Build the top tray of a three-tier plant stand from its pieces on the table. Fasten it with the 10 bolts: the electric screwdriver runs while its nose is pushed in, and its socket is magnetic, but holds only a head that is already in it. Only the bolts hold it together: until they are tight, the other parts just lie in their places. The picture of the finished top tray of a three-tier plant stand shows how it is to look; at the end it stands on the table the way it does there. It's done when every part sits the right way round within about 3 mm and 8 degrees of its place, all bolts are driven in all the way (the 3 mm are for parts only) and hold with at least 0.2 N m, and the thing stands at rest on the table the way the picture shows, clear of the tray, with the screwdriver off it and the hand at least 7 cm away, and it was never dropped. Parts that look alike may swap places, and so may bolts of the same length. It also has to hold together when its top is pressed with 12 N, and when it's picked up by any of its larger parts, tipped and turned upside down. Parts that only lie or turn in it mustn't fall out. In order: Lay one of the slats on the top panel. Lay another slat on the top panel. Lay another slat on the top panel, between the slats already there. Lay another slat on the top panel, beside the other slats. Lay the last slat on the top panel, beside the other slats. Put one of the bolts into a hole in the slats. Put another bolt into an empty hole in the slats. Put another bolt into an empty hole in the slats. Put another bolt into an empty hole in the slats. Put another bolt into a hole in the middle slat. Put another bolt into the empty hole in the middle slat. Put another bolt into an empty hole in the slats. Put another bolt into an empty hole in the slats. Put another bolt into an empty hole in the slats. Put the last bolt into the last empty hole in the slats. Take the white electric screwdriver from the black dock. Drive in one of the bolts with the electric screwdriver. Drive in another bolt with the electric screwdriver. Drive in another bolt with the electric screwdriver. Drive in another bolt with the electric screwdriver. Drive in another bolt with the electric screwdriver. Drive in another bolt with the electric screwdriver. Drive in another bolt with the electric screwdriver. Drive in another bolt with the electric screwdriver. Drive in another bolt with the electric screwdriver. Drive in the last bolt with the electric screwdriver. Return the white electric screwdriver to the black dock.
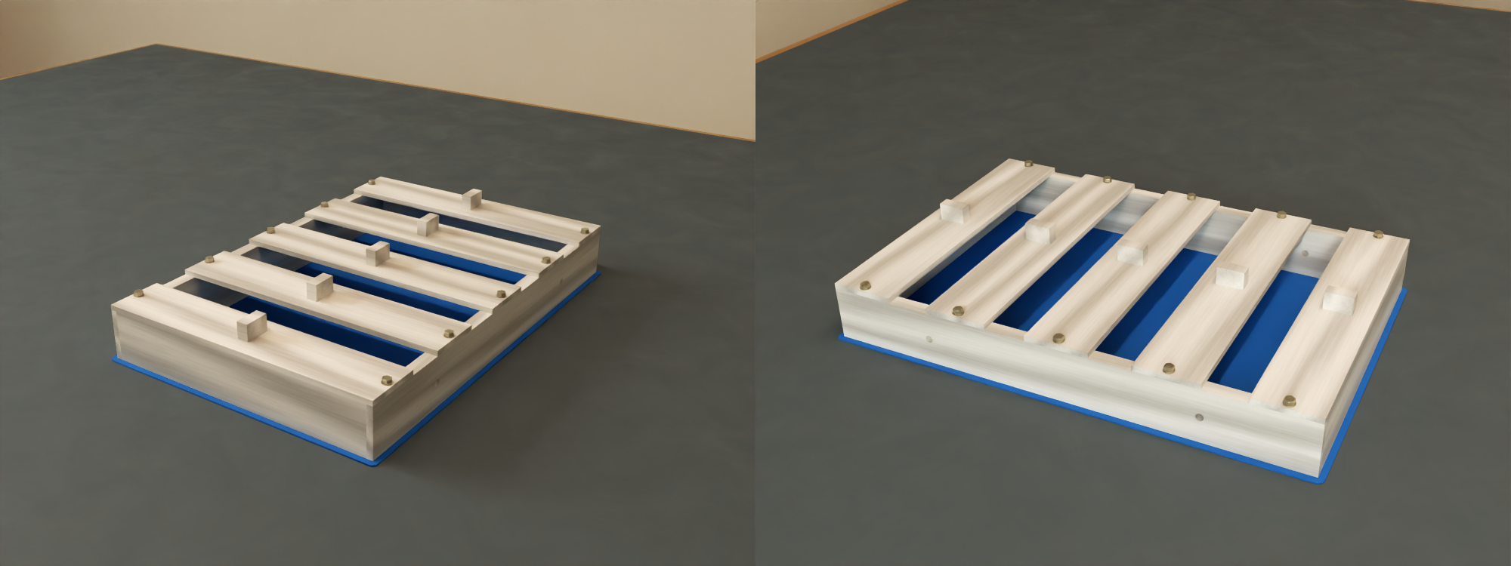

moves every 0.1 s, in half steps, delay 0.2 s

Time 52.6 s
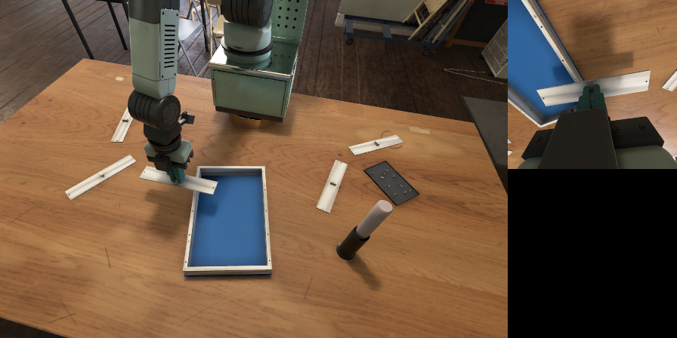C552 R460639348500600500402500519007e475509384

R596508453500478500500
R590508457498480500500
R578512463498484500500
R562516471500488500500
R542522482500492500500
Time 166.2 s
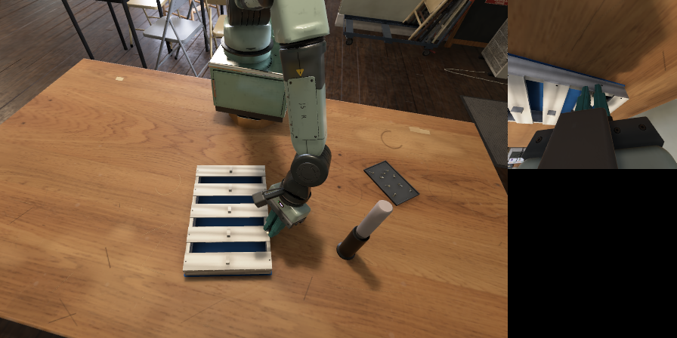C552 R516651320473594481557500418011e513527370

hold
hold
hold
hold
hold
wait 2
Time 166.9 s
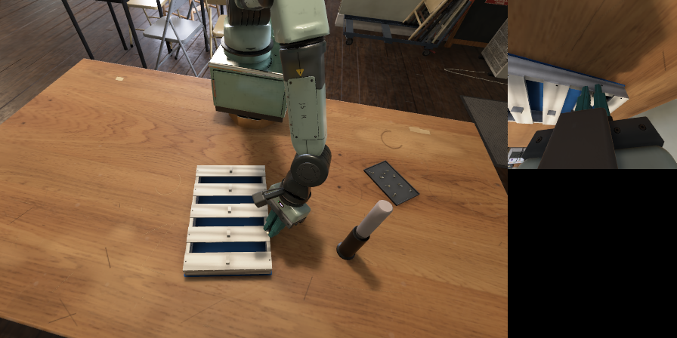C552 R516651320473594481557500418011e513527370

hold
hold
hold
hold
hold
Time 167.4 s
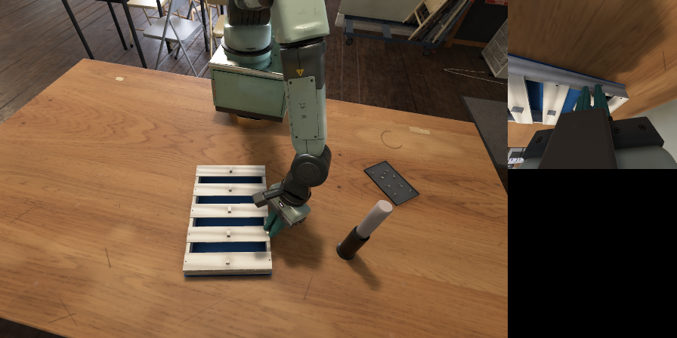C552 R516651320473594481557500418011e513527370

hold
hold
hold
hold
hold
hold
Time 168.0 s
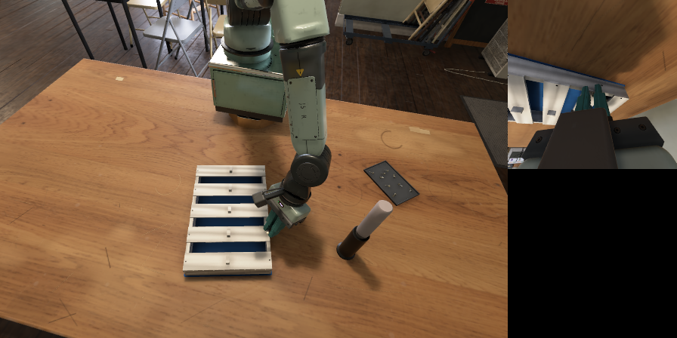C552 R516651320473594481557500418011e513527370

hold
hold
hold
R500498500
R500490500
